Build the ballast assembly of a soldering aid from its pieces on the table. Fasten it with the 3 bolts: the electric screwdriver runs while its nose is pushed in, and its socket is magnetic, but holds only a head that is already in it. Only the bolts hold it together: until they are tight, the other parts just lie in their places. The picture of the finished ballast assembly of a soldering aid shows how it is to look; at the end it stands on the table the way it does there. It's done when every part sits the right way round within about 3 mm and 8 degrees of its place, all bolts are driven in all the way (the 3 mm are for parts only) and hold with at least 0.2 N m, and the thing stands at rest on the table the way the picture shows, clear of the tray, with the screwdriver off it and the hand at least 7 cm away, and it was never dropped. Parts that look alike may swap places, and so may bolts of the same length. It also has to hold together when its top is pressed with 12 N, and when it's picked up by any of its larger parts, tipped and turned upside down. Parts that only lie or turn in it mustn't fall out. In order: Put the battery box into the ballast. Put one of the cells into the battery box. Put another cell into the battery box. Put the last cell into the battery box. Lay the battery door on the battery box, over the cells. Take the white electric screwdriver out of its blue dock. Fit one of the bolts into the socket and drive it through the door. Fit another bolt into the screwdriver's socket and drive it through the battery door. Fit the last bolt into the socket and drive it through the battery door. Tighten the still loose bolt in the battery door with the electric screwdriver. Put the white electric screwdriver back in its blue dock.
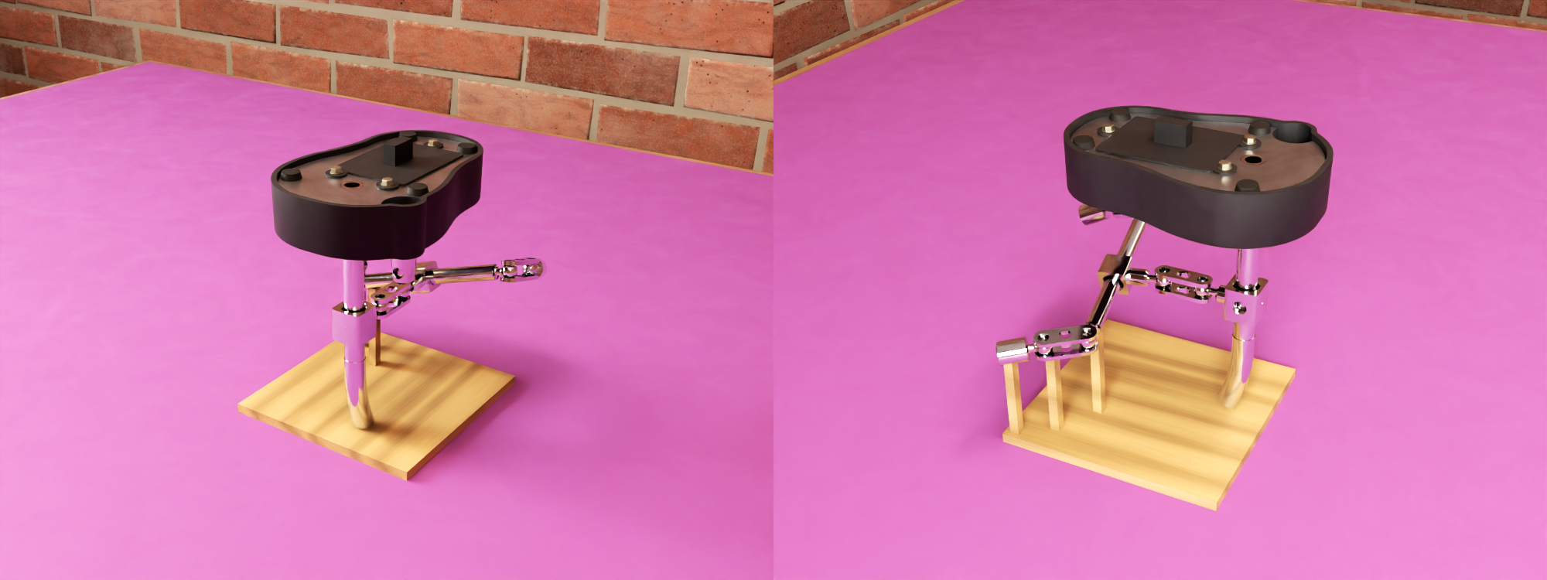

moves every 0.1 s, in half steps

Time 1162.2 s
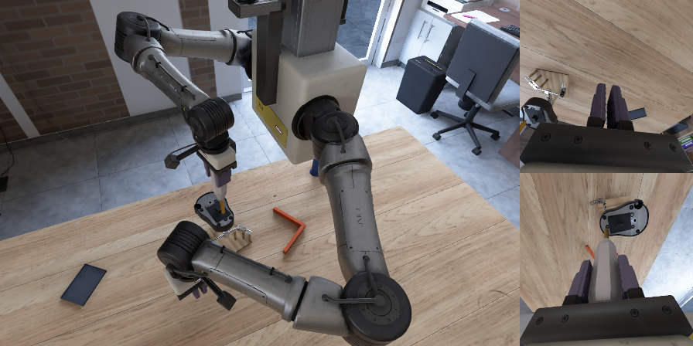C547 R475648379501600501438500578034e424587441 L466674320500600500423500437007e543627292

R505534507
R503530506
R502520501
R500510500
hold
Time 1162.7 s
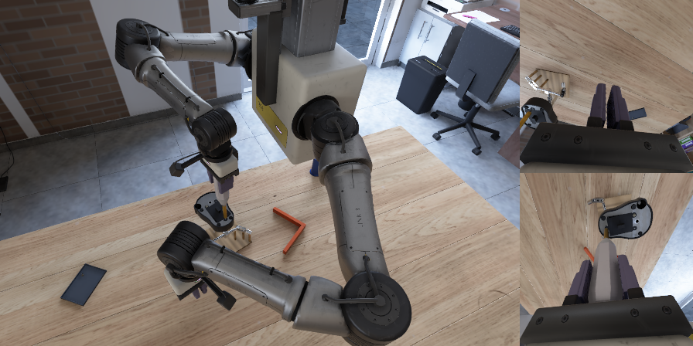C547 R476654380501600501438500578034e423591440 L466674320500600500423500437007e543627292

hold
hold
hold
hold
hold
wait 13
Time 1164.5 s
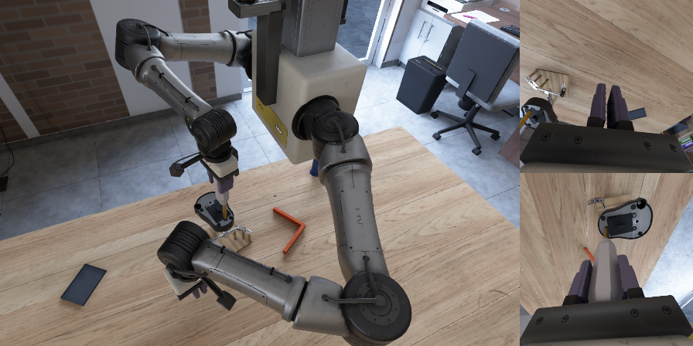C547 R476654380501600501438500578034e423591440 L466674320500600500423500437007e543627292

hold
hold
hold
hold
hold
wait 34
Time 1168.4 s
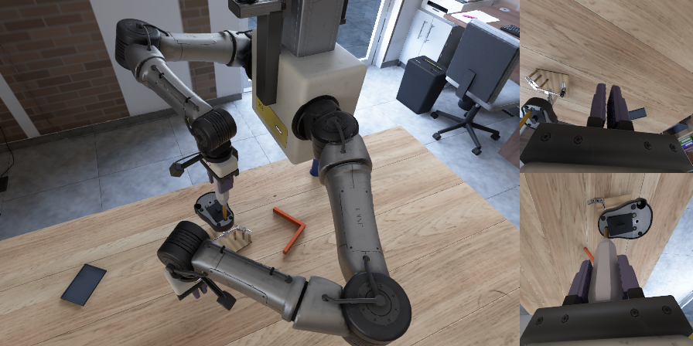C547 R476654380501600501438500578034e423591440 L466674320500600500423500437007e543627292

hold
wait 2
R500498500
R499500502
R499504502
R499504502
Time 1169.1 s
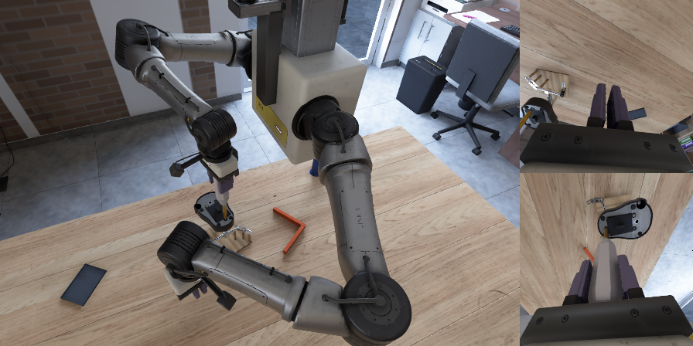C547 R476655381501600501438500578034e423591440 L466674320500600500423500437007e543627292

R500504500
hold
hold
hold
hold
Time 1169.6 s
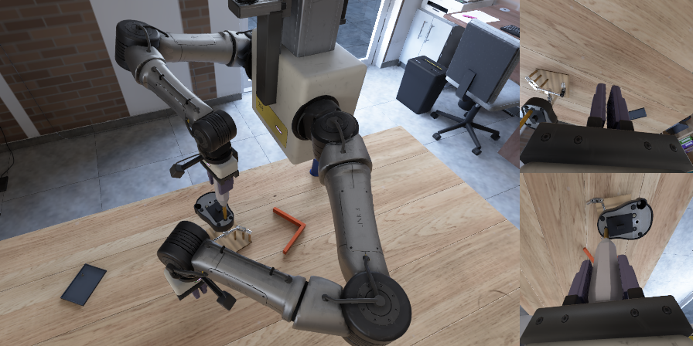C547 R476656381501600501438500578034e423592440 L466674320500600500423500437007e543627292

hold
hold
hold
hold
hold
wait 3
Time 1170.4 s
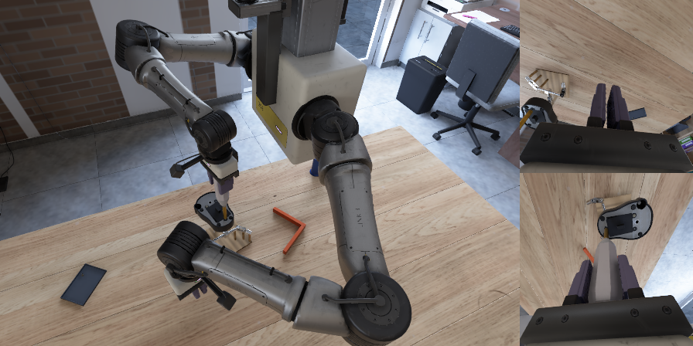C547 R476656381501600501438500578034e423592440 L466674320500600500423500437007e543627292

hold
hold
hold
hold
hold
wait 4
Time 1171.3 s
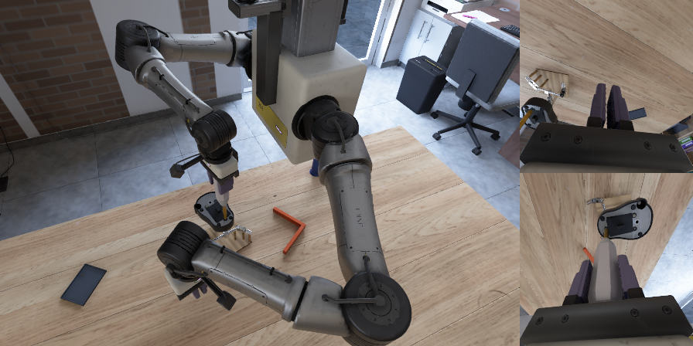C547 R476656381501600501438500578034e423592440 L466674320500600500423500437007e543627292

hold
hold
hold
hold
hold
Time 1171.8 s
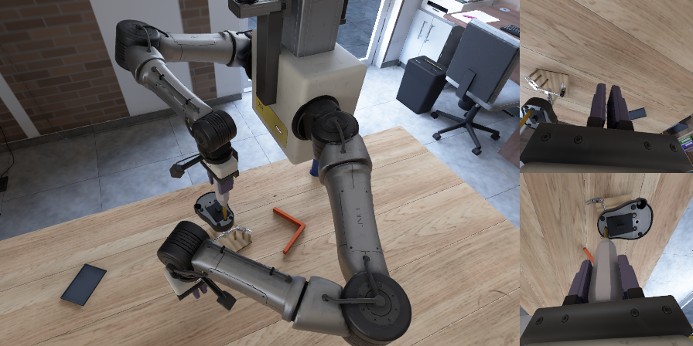C547 R476656381501600501438500578034e423592440 L466674320500600500423500437007e543627292

hold
hold
hold
hold
hold
hold
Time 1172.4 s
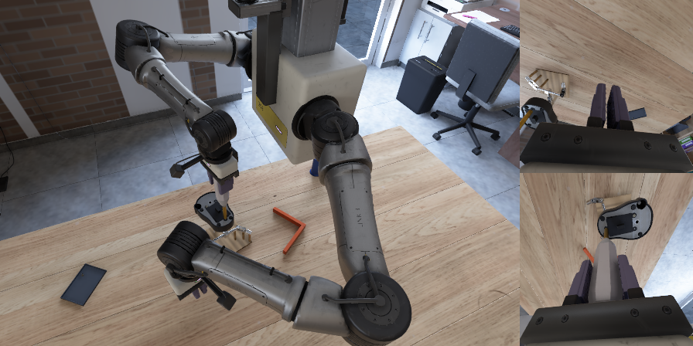C547 R476656381501600501438500578034e423592440 L466674320500600500423500437007e543627292

hold
hold
hold
hold
hold
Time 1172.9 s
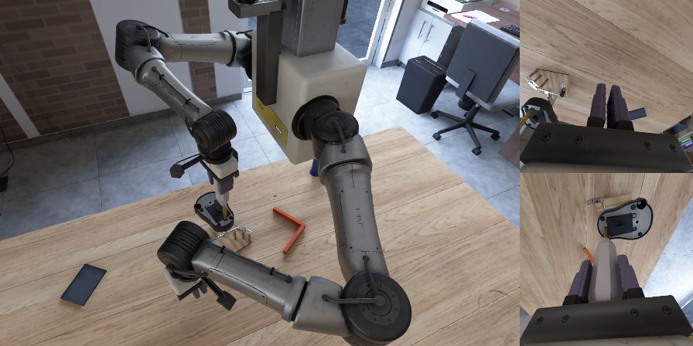C547 R476656381501600501438500578034e423592440 L466674320500600500423500437007e543627292

hold
hold
hold
hold
hold
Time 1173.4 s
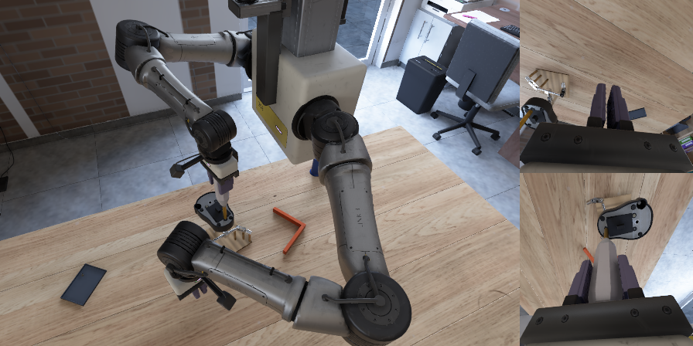C547 R476656381501600501438500578034e423592440 L466674320500600500423500437007e543627292

hold
hold
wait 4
R497498496
R497498494
R497496494
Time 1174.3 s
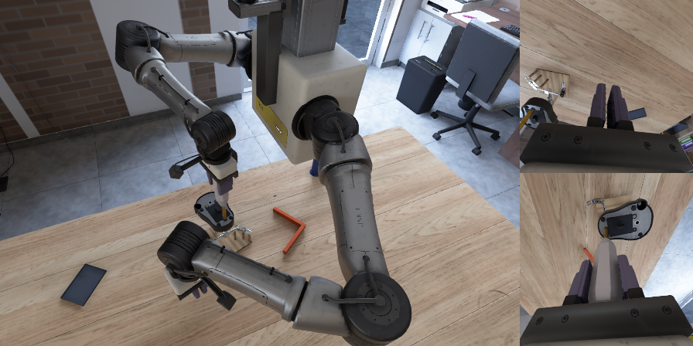C547 R476656380501600502438499578034e423592440 L466674320500600500423500437007e543627292

R497496494
R497498496
R498502499
R500502500
R500502500
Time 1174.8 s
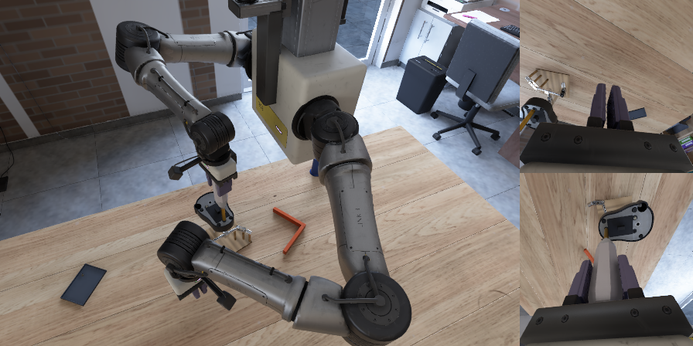C547 R475656379501600501438500578034e423592440 L466674320500600500423500437007e543627292

R500502500
hold
R500502500
hold
R500498500
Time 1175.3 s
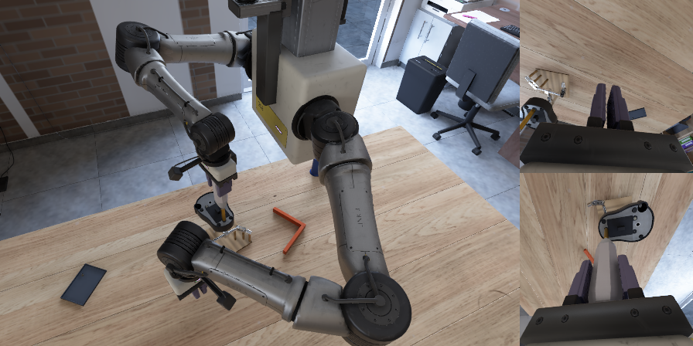C547 R475657379501600501438500578034e423592440 L466674320500600500423500437007e543627292

hold
hold
hold
hold
hold
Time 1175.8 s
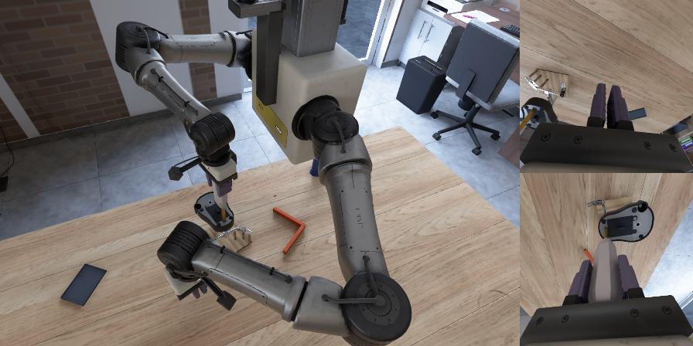C547 R475657379501600501438500578034e423592440 L466674320500600500423500437007e543627292

hold
hold
hold
hold
hold
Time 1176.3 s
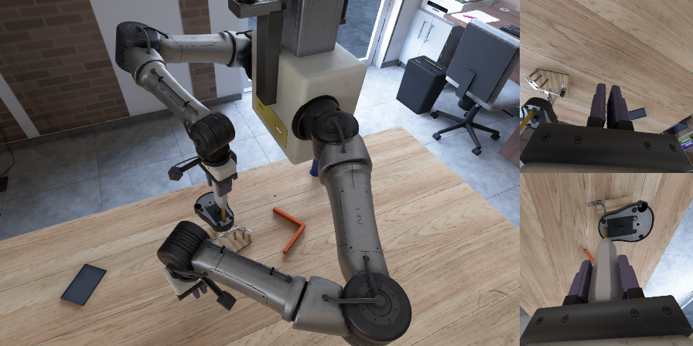C547 R475657379501600501438500578034e423592440 L466674320500600500423500437007e543627292

hold
hold
hold
hold
hold
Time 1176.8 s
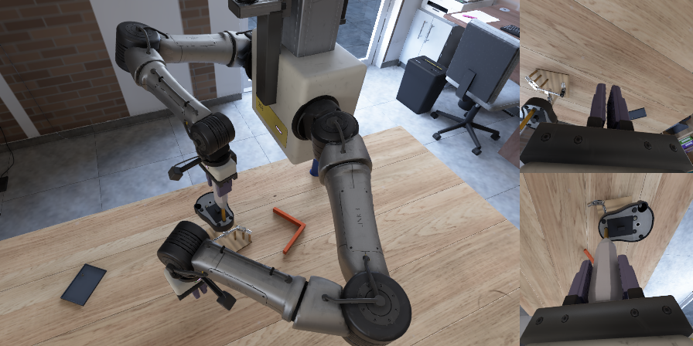C547 R475657379501600501438500578034e423592440 L466674320500600500423500437007e543627292

hold
hold
hold
hold
hold
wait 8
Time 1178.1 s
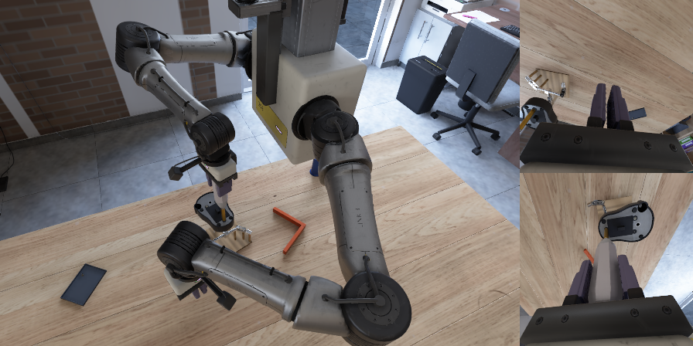C547 R475657379501600501438500578034e423592440 L466674320500600500423500437007e543627292

hold
hold
hold
hold
hold
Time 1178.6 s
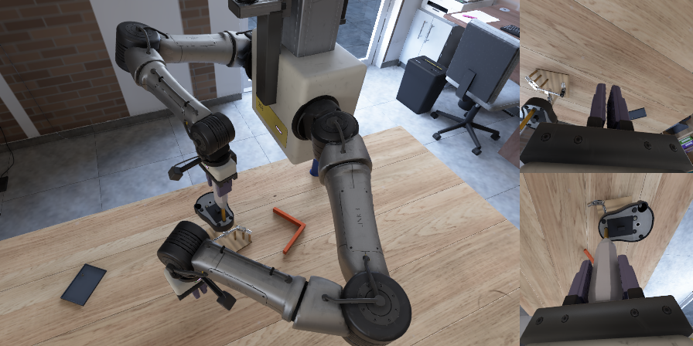C547 R475657379501600501438500578034e423592440 L466674320500600500423500437007e543627292

hold
hold
hold
hold
hold
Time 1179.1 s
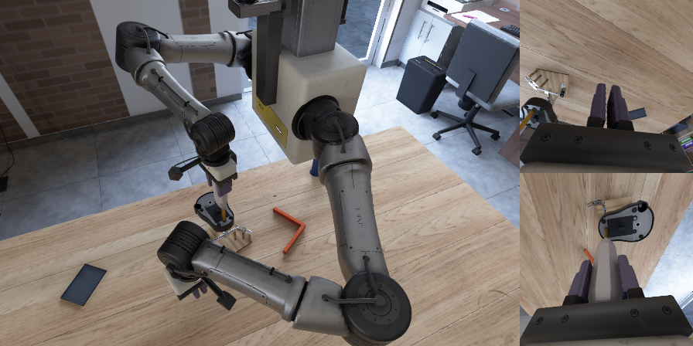C547 R475657379501600501438500578034e423592440 L466674320500600500423500437007e543627292

hold
hold
hold
hold
hold
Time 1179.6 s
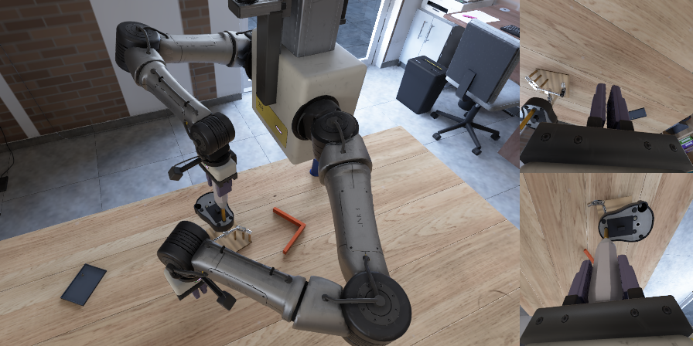C547 R475657379501600501438500578034e423592440 L466674320500600500423500437007e543627292

hold
hold
hold
hold
hold
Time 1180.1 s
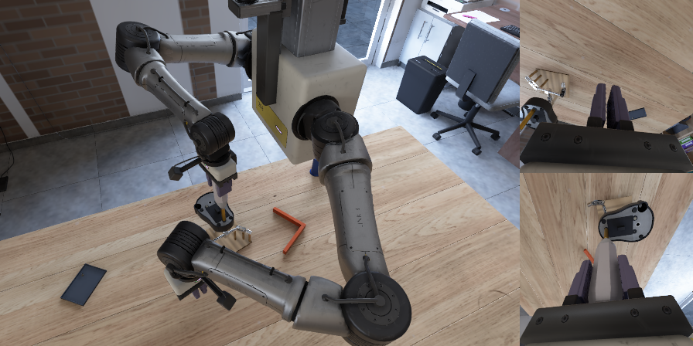C547 R475657379501600501438500578034e423592440 L466674320500600500423500437007e543627292

hold
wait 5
R500500500
hold
R498500499
hold
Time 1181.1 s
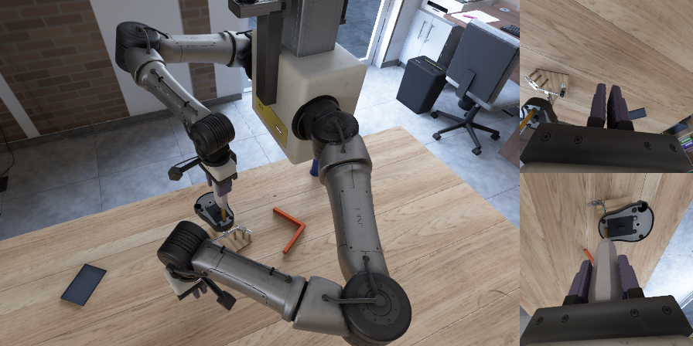C547 R475657379501600501438500578034e423593440 L466674320500600500423500437007e543627292

R497500496
hold
hold
hold
hold
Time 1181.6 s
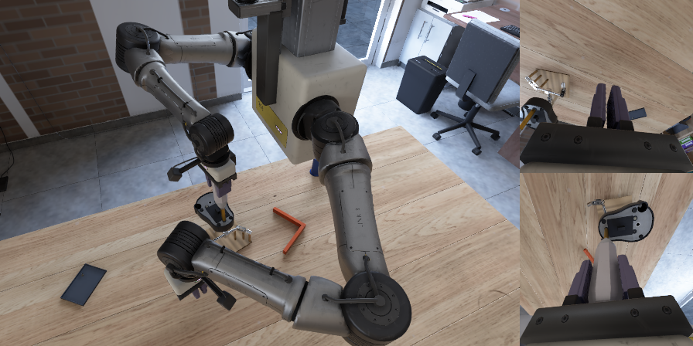C547 R475657379502600502438499578034e423593440 L466674320500600500423500437007e543627292

hold
hold
hold
hold
hold
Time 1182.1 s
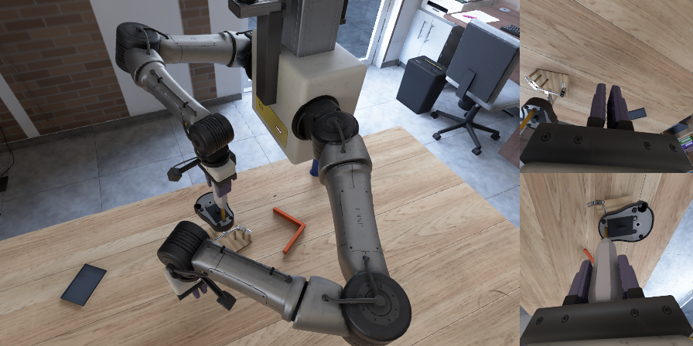C547 R475657379502600502438499578034e423593440 L466674320500600500423500437007e543627292

hold
hold
hold
hold
hold
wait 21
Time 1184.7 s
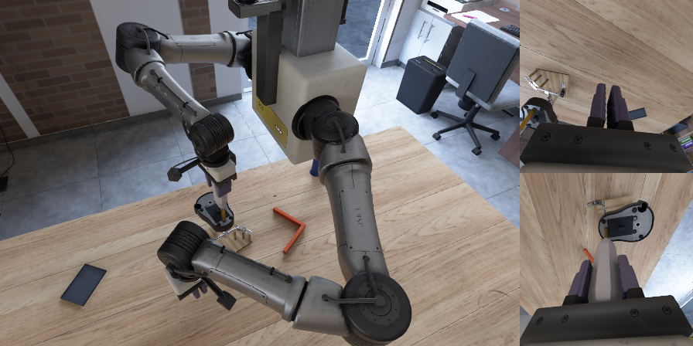C547 R475657379502600502438499578034e423593440 L466674320500600500423500437007e543627292

hold
hold
hold
hold
hold
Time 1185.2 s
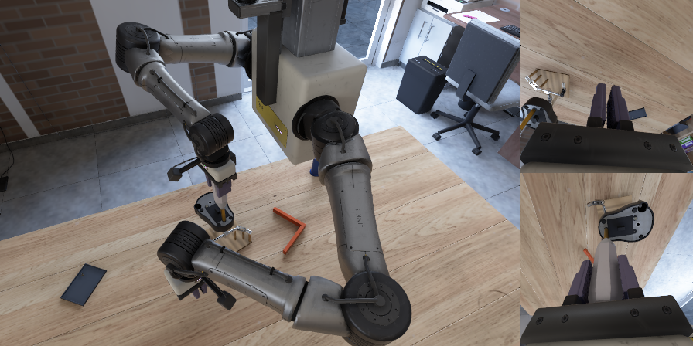C547 R475657379502600502438499578034e423593440 L466674320500600500423500437007e543627292

hold
hold
hold
hold
hold
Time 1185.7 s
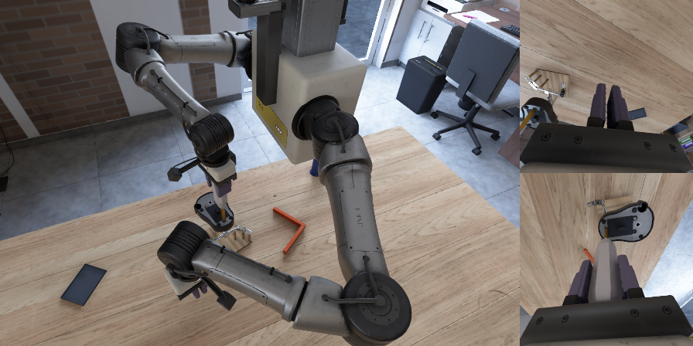C547 R475657379502600502438499578034e423593440 L466674320500600500423500437007e543627292

hold
hold
hold
hold
hold
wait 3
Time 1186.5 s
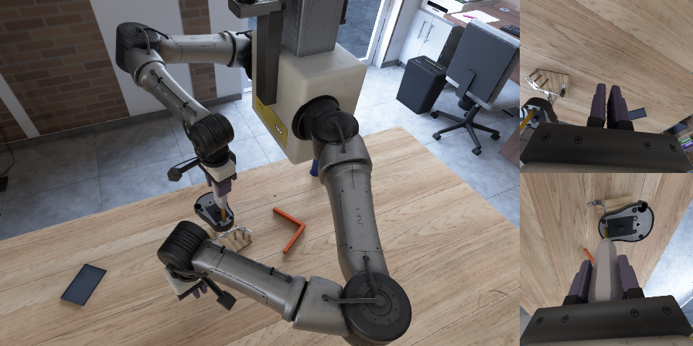C547 R475657379502600502438499578034e423593440 L466674320500600500423500437007e543627292

hold
hold
hold
hold
hold
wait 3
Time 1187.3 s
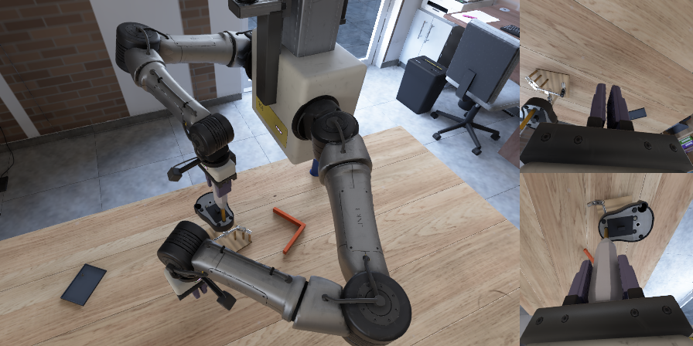C547 R475657379502600502438499578034e423593440 L466674320500600500423500437007e543627292

hold
hold
hold
hold
hold
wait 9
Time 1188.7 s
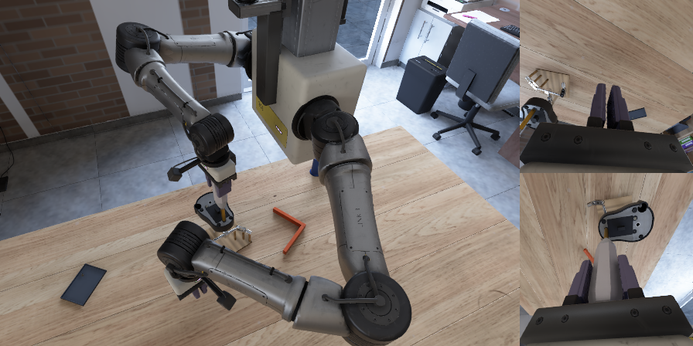C547 R475657379502600502438499578034e423593440 L466674320500600500423500437007e543627292

hold
hold
hold
hold
hold
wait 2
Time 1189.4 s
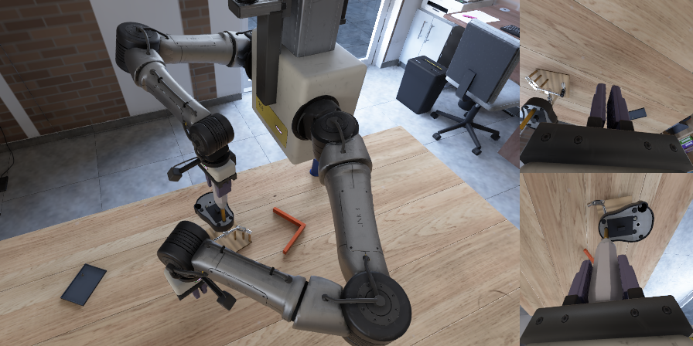C547 R475657379502600502438499578034e423593440 L466674320500600500423500437007e543627292

hold
hold
hold
hold
hold
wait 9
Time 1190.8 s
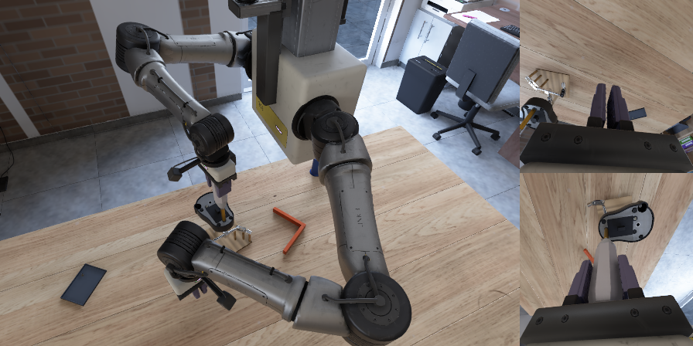C547 R475657379502600502438499578034e423593440 L466674320500600500423500437007e543627292

hold
hold
hold
hold
hold
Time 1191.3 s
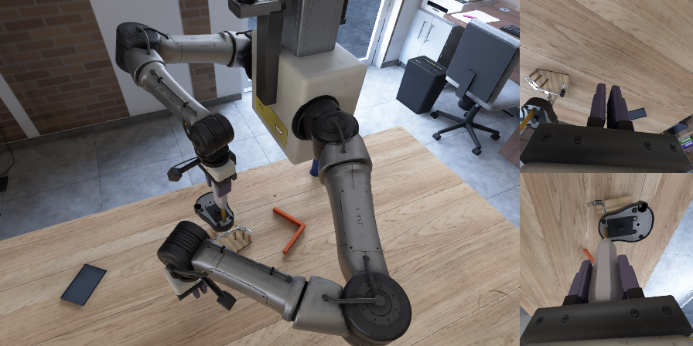C547 R475657379502600502438499578034e423593440 L466674320500600500423500437007e543627292

hold
hold
hold
hold
hold
